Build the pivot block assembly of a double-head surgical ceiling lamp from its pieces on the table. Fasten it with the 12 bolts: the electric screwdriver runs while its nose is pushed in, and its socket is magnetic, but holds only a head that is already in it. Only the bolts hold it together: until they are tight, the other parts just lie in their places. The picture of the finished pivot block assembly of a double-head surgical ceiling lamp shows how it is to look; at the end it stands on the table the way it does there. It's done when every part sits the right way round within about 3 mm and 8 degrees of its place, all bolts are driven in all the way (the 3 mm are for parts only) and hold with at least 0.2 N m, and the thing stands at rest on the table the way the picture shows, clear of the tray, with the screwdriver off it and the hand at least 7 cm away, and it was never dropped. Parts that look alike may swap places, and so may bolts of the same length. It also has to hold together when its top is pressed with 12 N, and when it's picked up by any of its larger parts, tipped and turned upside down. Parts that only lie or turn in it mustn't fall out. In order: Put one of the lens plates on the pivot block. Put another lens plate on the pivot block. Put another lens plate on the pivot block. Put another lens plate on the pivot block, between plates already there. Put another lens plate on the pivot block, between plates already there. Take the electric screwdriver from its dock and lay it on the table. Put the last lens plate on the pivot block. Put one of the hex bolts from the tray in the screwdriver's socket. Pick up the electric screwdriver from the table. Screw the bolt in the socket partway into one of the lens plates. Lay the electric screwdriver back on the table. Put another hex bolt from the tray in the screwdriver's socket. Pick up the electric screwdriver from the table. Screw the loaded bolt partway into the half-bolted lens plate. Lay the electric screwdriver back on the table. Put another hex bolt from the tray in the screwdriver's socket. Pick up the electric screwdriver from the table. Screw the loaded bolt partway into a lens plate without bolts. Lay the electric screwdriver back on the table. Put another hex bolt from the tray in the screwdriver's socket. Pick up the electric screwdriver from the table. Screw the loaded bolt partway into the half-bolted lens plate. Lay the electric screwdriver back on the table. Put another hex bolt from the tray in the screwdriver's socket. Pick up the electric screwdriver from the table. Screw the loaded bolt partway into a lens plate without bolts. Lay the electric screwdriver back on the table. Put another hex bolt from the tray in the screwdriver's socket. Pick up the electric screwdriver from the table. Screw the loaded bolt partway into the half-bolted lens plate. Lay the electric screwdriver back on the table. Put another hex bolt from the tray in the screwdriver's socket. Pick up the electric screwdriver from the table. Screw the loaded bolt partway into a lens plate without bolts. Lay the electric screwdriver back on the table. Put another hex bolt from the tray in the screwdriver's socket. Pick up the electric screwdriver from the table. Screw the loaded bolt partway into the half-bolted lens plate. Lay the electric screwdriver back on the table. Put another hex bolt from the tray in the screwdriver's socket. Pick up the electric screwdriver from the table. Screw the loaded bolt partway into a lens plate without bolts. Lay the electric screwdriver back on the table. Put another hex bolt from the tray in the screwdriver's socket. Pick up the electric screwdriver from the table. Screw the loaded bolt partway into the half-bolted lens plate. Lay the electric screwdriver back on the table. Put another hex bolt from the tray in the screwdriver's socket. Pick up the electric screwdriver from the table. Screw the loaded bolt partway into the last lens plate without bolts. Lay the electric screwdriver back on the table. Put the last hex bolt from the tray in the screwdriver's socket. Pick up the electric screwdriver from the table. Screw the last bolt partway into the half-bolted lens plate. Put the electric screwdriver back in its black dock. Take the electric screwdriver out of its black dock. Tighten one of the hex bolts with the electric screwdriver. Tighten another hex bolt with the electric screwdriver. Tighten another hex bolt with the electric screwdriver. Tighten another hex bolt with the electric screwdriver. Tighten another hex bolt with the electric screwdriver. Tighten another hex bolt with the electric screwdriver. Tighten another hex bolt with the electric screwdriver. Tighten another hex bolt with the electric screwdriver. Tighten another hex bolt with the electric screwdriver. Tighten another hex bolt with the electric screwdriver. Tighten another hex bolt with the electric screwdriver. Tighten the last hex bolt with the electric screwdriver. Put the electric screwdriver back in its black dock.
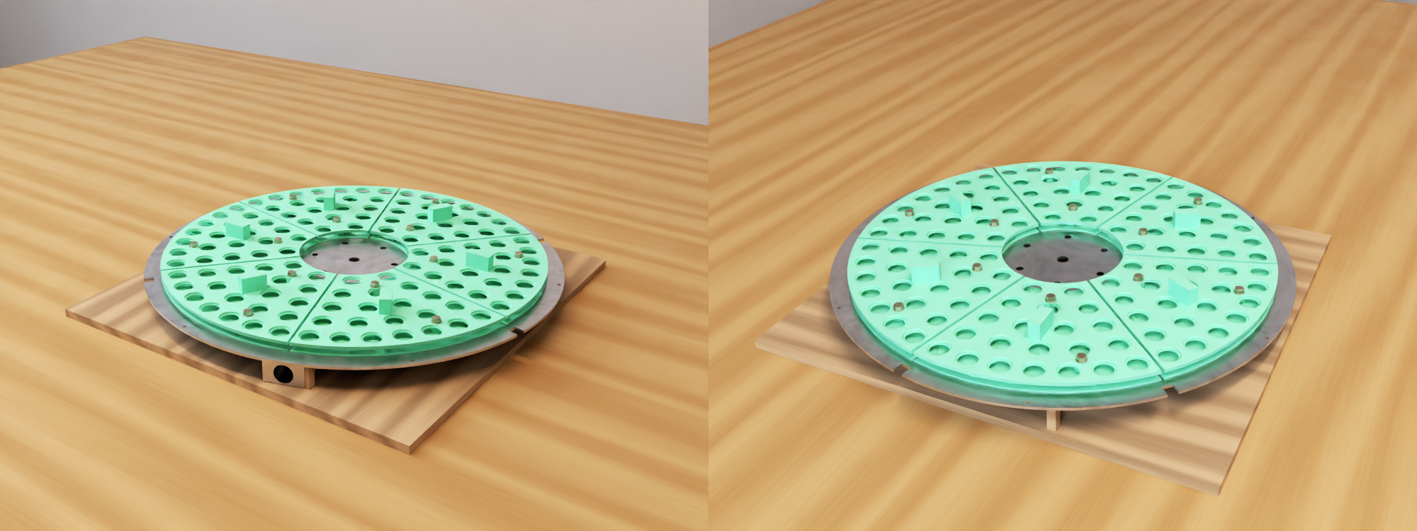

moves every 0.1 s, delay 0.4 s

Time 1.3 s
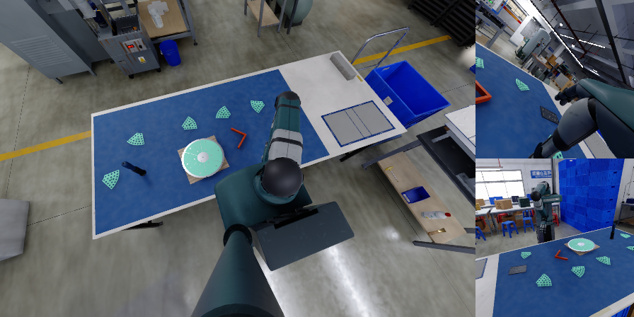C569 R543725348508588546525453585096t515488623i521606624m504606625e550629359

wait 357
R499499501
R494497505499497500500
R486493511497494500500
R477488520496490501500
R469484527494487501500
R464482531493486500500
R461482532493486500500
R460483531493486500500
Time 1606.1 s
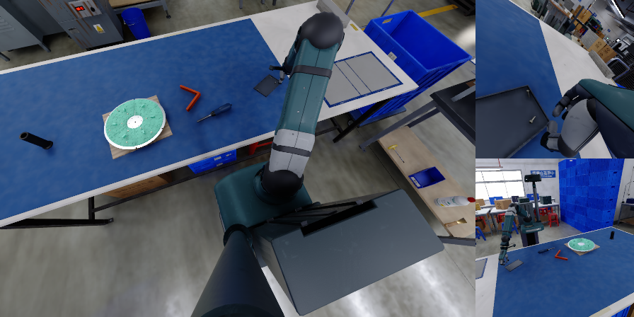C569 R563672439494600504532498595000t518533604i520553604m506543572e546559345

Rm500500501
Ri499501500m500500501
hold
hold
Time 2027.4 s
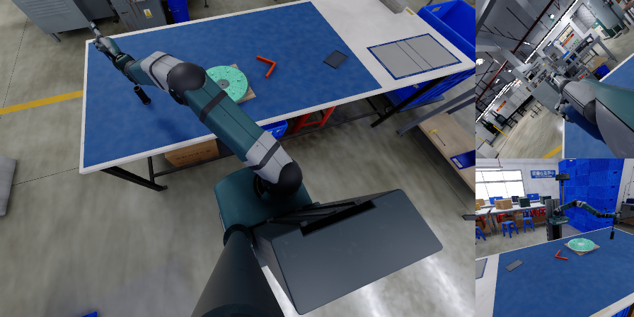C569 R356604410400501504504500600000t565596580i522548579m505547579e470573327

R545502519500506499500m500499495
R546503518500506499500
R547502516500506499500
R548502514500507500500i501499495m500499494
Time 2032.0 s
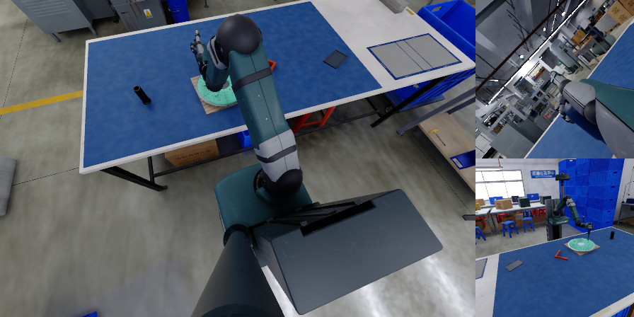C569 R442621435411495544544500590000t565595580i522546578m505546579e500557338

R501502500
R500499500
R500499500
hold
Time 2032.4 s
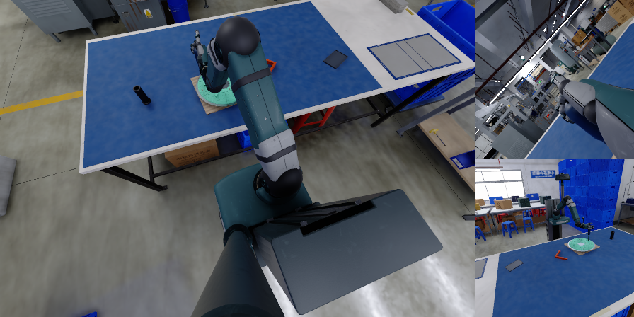C569 R442622435410494544544500590000t565595580i522546578m505546579e500558339

hold
hold
hold
hold
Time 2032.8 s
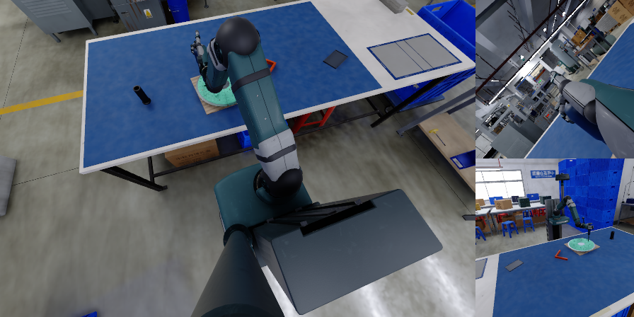C569 R442622435411494544544500590000t565595580i522546578m505546579e500558339

hold
R501499500500500500500
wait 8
R500496500
R500492500e500492500
R500491499
hold
R500500500
hold
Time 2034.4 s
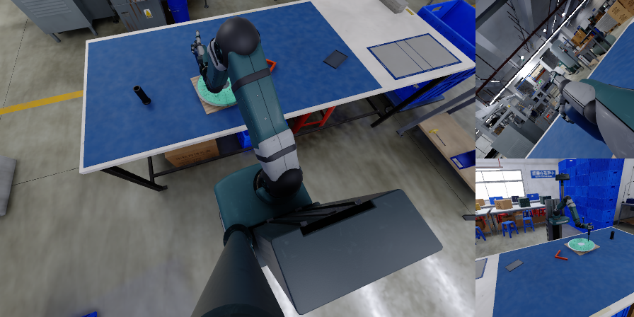C569 R442622436411493544544500590000t565595580i522546578m505546579e500558339

hold
hold
hold
hold
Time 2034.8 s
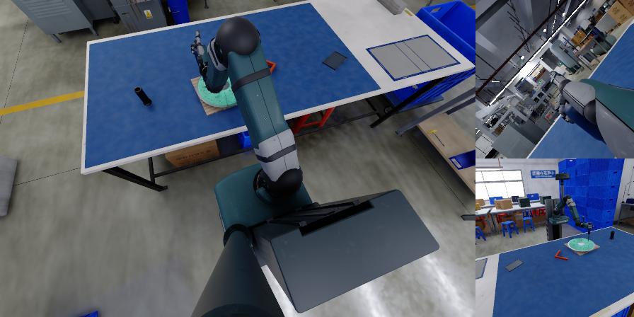C569 R442622435411493544544500590000t565595580i522546578m505546579e500558339

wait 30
R502499500
R509499503499501500500
R516499505498503500500
R520501507498503500500
R518504506498503500500
R512508504499502499500
R506509501
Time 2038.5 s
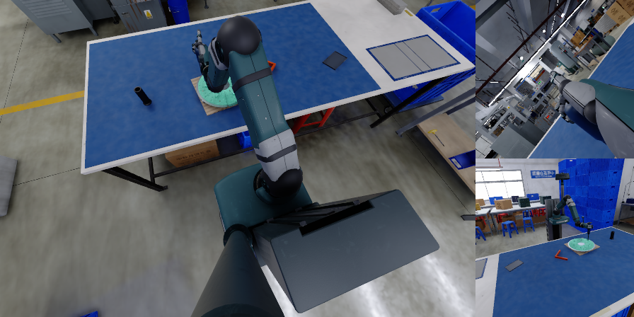C569 R445622436411493546546501589000t565595580i522546578m505546579e500558339

hold
hold
hold
R500499500
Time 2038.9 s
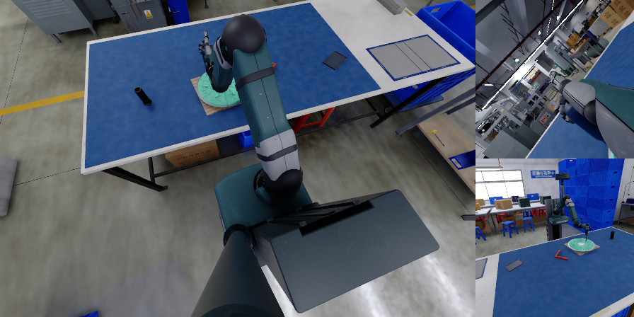C569 R451624438413494549549502587000t565595580i522546578m505546579e503558340

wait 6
R500499500500500500500
hold
hold
R500499500500500500500
hold
hold
hold
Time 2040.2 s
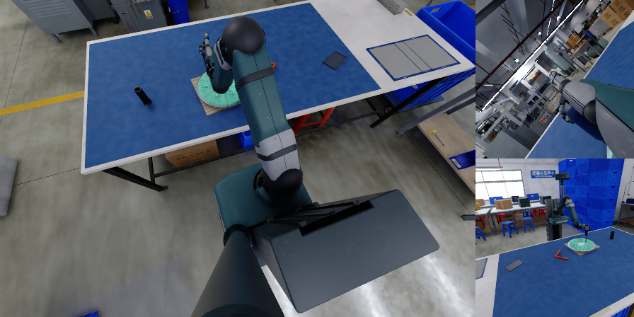C569 R451625439413493549549502587000t565595580i522546578m505546579e503559341

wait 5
R500501500
R500504500
R500506500
R500507499
R500507499
R500506500
hold
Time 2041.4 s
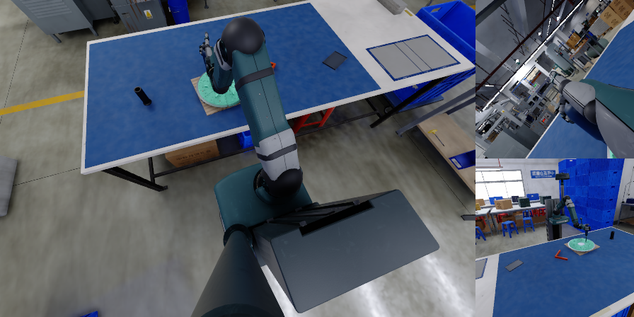C569 R451626439413493549549502587000t565595580i522546578m505546579e502559341

R501504500
R501505500
hold
R500505500
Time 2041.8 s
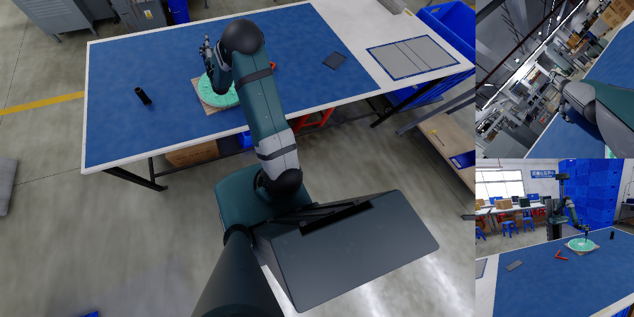C569 R450627439413494549549502587000t566595580i522546578m505546579e502560342

hold
R500505500
hold
R501505500
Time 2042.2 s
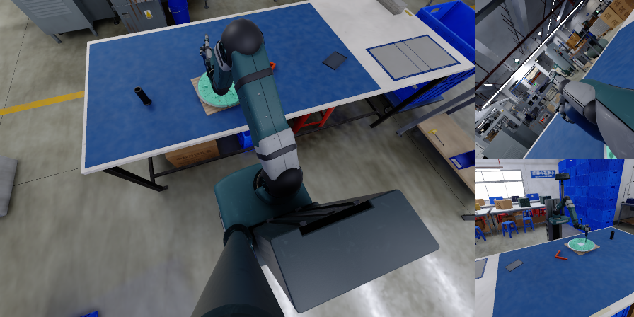C569 R451627439413494549549502587000t566595580i522546578m505546579e502560342

R501506500
hold
hold
hold
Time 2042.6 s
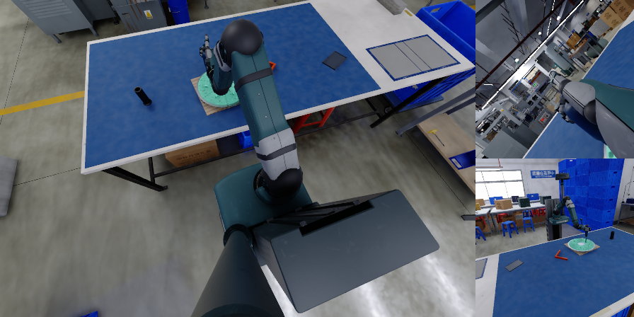C569 R450628439413494549549502587000t566595580i522546578m505546579e502561342

hold
R500506500
hold
hold
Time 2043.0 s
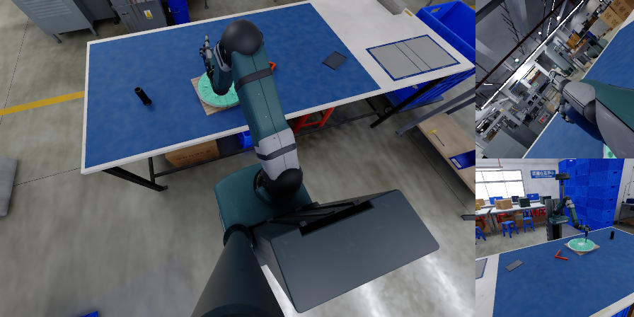C569 R450628439413495549549502587000t566595580i522546578m505546579e502561343

hold
R501506500
Ri500500494m500500494
hold
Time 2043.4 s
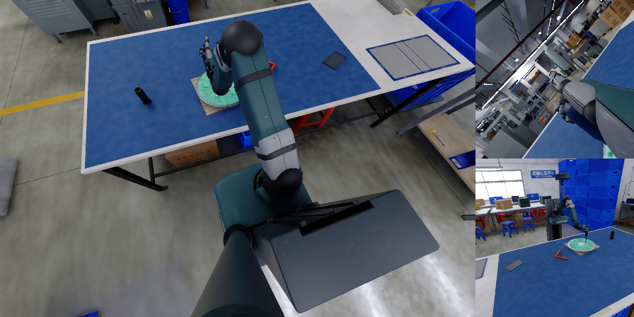C569 R450628439413495549549502587000t566595580i522546578m505546579e502561343

hold
hold
hold
hold
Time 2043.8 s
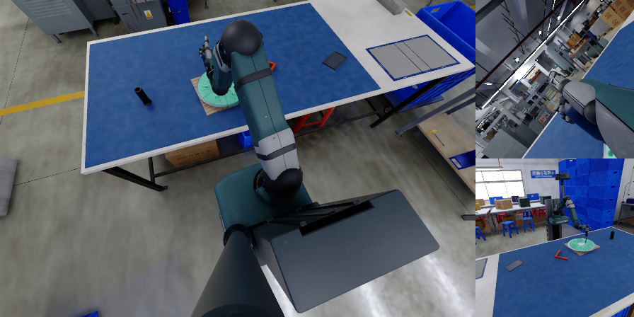C569 R450628439413495549549502587000t566595580i522546578m505546579e502561343

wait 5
R501505500
R501501500
R501496499
R501493499
R501492499
R501491500
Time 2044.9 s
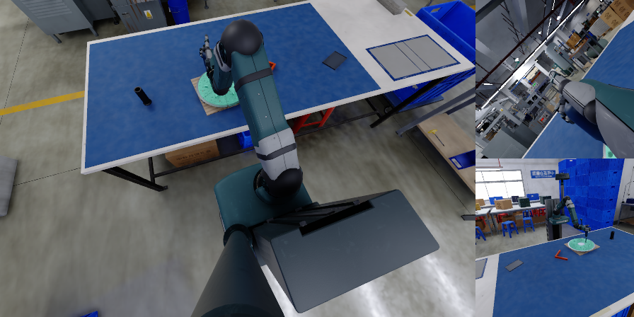C569 R450628439413495549549502587000t566595580i522546578m505545579e502561343

hold
hold
hold
hold
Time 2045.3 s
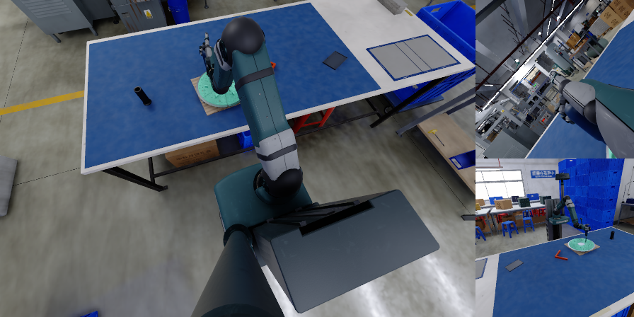C569 R451625438413493549549502587000t565595580i522546578m505545578e503559341

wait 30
R500495500
R499490499
R493490494499499500500
R485494487499497499500
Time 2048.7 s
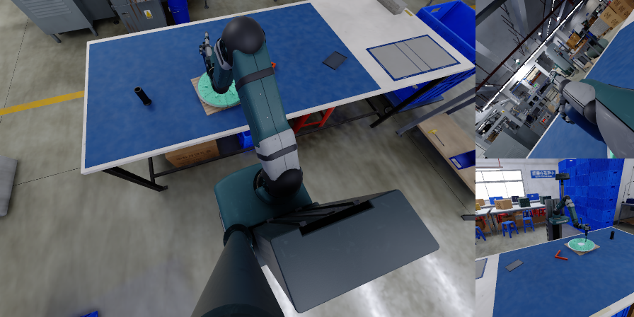C569 R451625438413493549549502587000t565595580i522546578m505545578e503559341

R478497483500496499500
R474498481500495500500
R475501482500495500500
R480503486500496499500
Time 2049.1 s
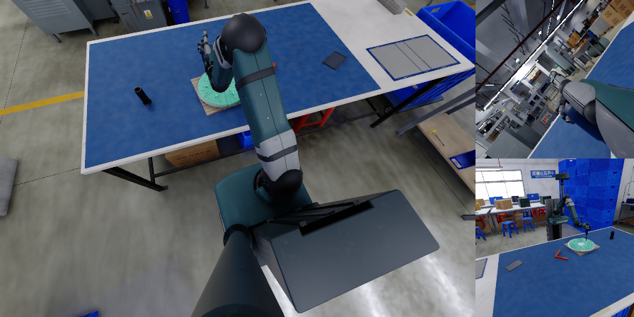C569 R449622437412493548547503588000t565595580i522546578m505545578e503557339

R488507492
R495509497
R498507499
hold
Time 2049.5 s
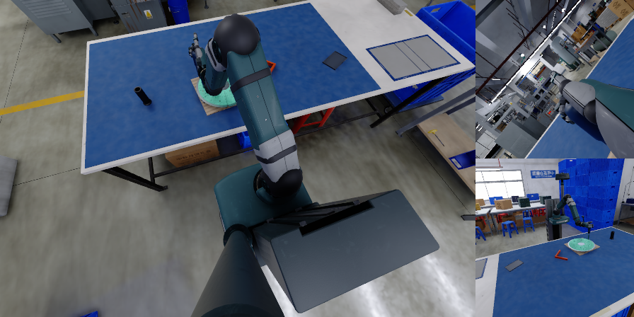C569 R439622430409493542541502591000t565595580i522546578m505545578e499556337

hold
hold
hold
hold
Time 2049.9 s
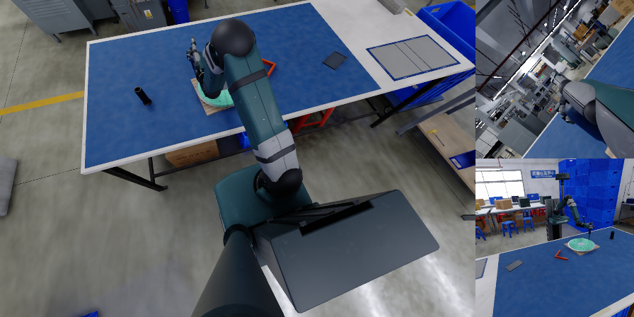C569 R437625428409493540540502592000t565595580i522546578m505545578e497558337

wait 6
R500501500
R500504500
R500506500
R501507499
R500506500499500500500
R500505500
hold
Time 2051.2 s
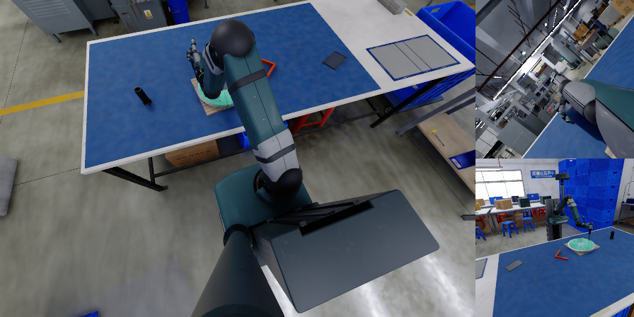C569 R437626428409493540540502592000t565595580i522546578m505545578e497558338

R501504499
R501505500
hold
R501505500
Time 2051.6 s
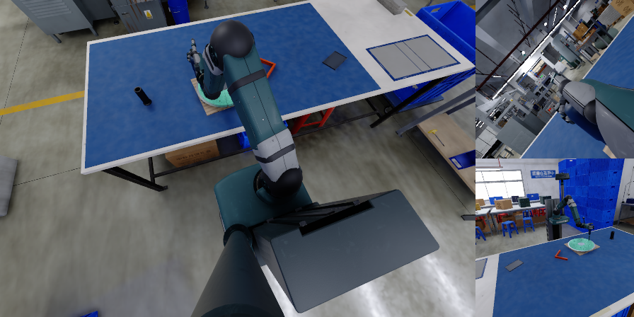C569 R437627429409494540540502592000t566595580i522546578m505545578e497559338

R501505500
R501506500
hold
hold
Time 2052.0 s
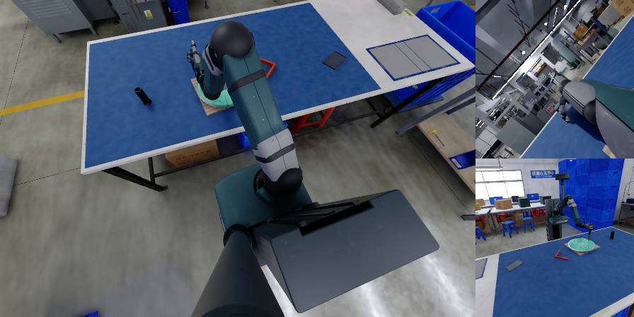C569 R437627429409494540540502592000t566595580i522546578m505545578e496559339

R500505500
R500506500
hold
hold
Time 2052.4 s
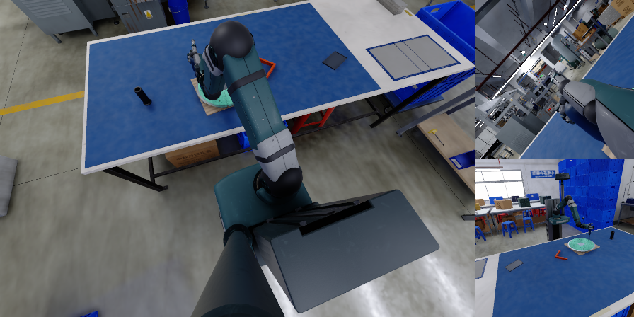C569 R437628429409494540540502592000t566595580i522546578m505545578e496559339

R501506500
hold
hold
R501506500
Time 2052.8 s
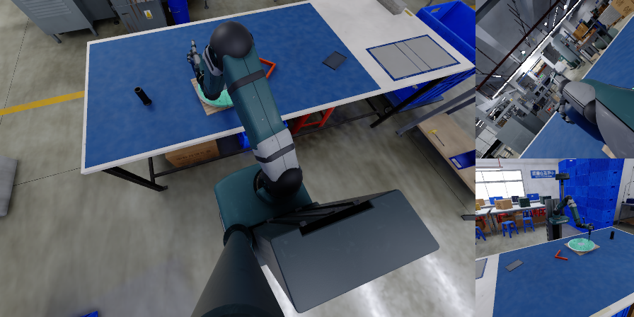C569 R436628429409495540540502592000t566595580i522546578m505545578e496560339

hold
R501506500
hold
R501507500
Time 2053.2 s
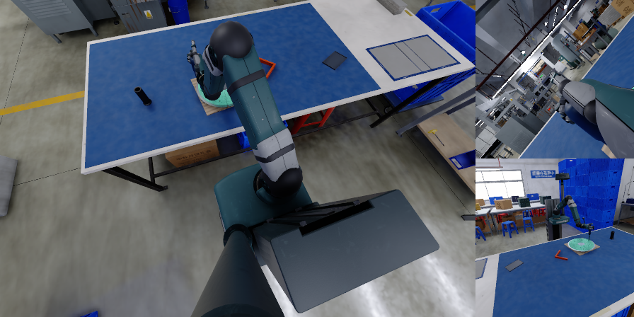C569 R436628429409495540540502592000t566595580i522546578m505545578e496560339

Ri501500494m500500494
hold
R502506501
hold
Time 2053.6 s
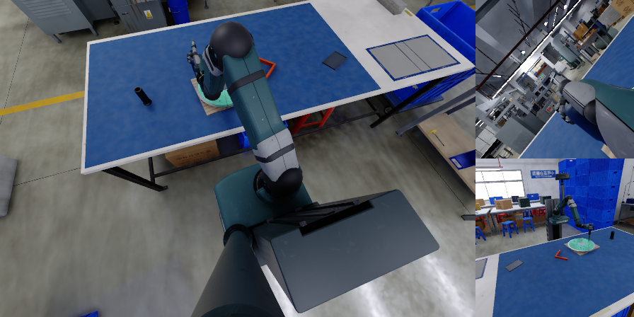C569 R436628429409495540540502592000t566595580i522545578m505544578e496560339

Ri500499494
hold
hold
hold
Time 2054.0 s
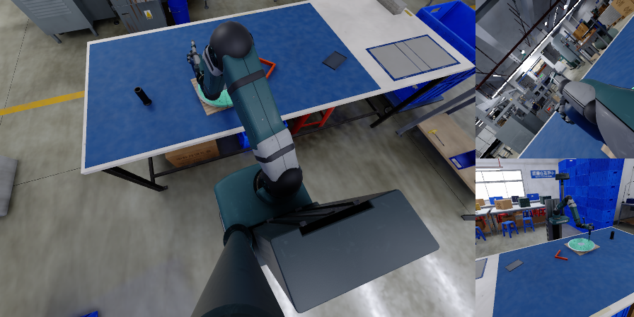C569 R436628429409495540540502592000t566595580i522545578m505545578e496560339

hold
hold
R501503500
R501498500
R501494500
R500492500
R500492500
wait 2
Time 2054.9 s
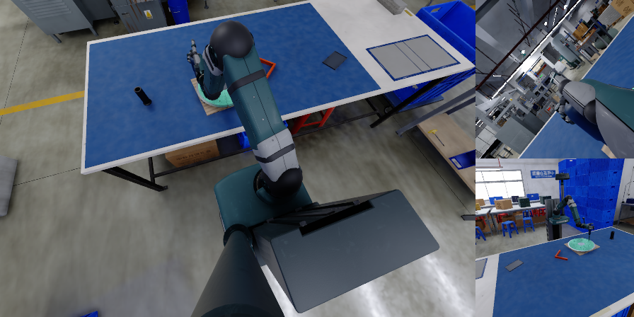C569 R437627428409495540540502592000t566595580i522545578m505545578e497559338

hold
hold
hold
R500497500
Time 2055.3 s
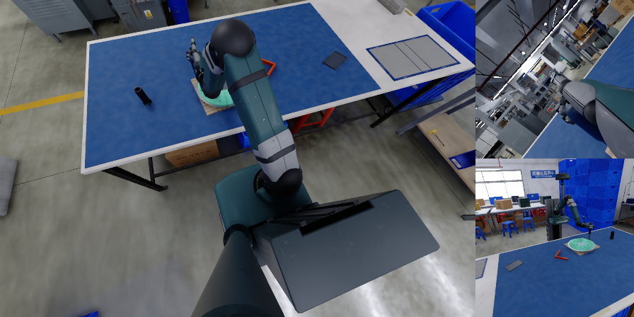C569 R437625428409493540540503592000t565595580i522545578m505545578e497558338

R501492500
R506489499
R515492499500502499500
R525496499500504499500
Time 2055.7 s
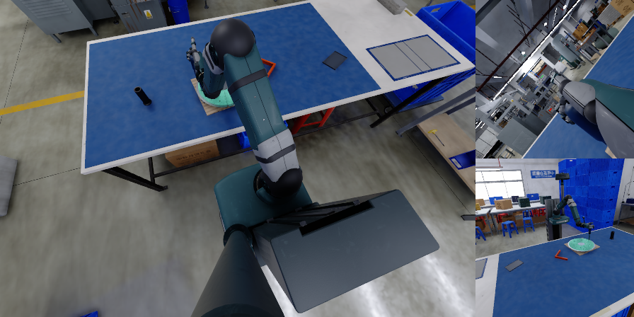C569 R437625428409493540540503592000t565595580i522545578m505545578e497558337

R531499499500505499500
R534499499500505500500
R534500499500505500500
R532501499500505500500
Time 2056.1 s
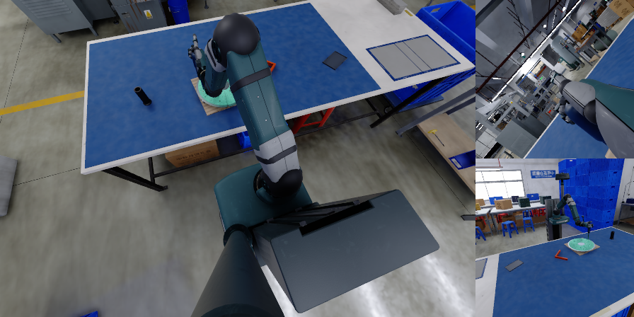C569 R441622428410494542542502591000t565595580i522545578m505545578e499555336

R527502500500504499500
R518504500500503499500
R509508500
R502508500
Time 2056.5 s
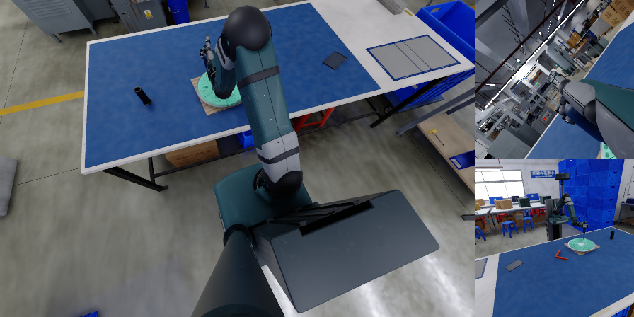C569 R455622428413493549549502587000t565595580i522545578m505545578e504552336

R500504500
hold
hold
hold
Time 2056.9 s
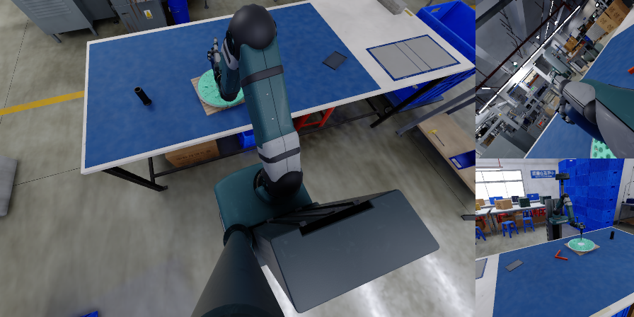C569 R461624428415494552552502586000t565595580i522545578m505545578e507552337

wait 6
R500499500500500499500
R499499500501500499500
hold
R500500499
hold
hold
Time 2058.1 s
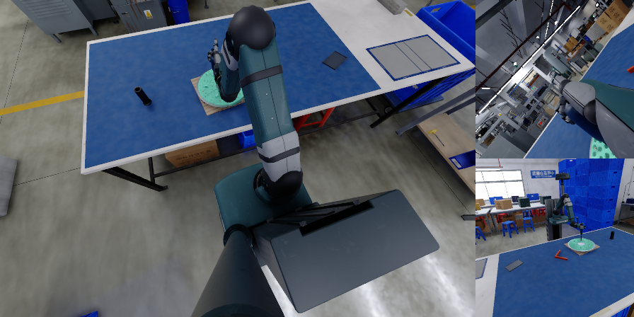C569 R461625428415494552552502586000t565595580i522545578m505545578e506553337

hold
hold
hold
hold
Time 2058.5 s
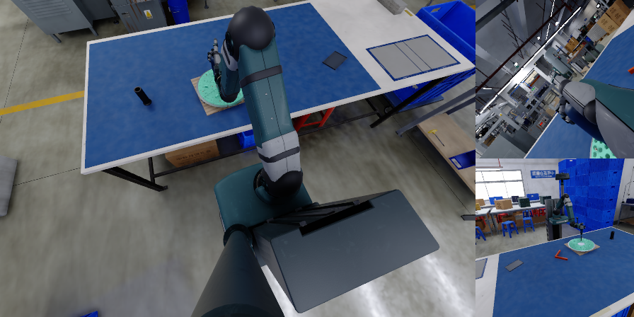C569 R461625428415493552552501586000t565595580i522545578m505545578e506553338

hold
R500500500
R500503500
R500505500
R500505500
R500506500
R500505500
hold
R500504500
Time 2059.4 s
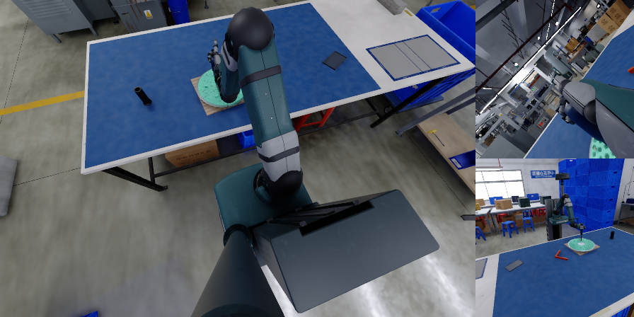C569 R461626428415494552552500586000t566595580i522545578m505545578e506554338

hold
hold
R501504499
hold
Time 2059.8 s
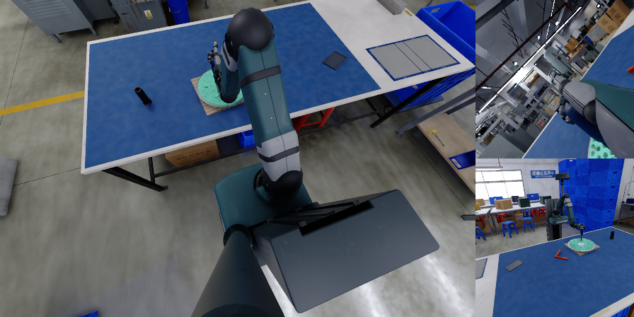C569 R461627428415494552552500586000t566595580i522545578m505545578e506554339

R501504500
R500504500
R500505500
hold
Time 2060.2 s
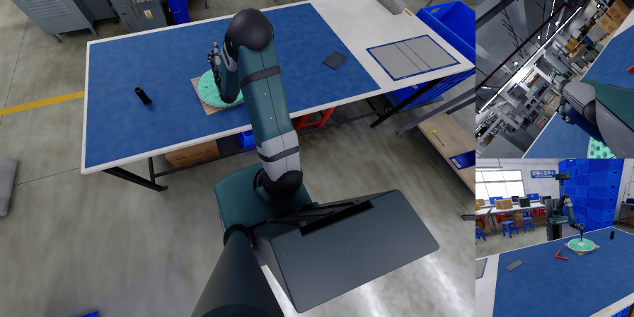C569 R461627428415494552552500586000t566595580i522545578m505545578e506555339

hold
R501505500
hold
hold
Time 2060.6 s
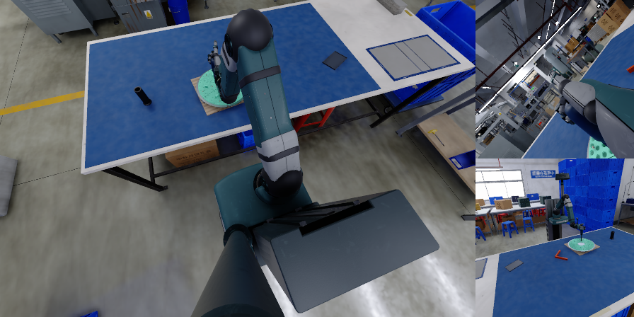C569 R461628428414494552552500586000t566595580i522545578m505545578e506555339

hold
R500505500
hold
R501505500
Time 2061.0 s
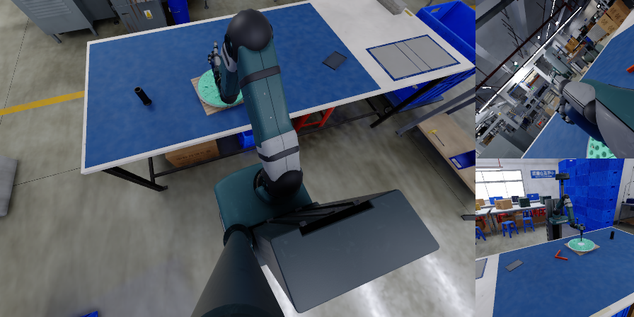C569 R461628428415494552552500586000t566595580i522545578m505545578e506555339

R501505500
hold
hold
R502506500i500500494m500501493
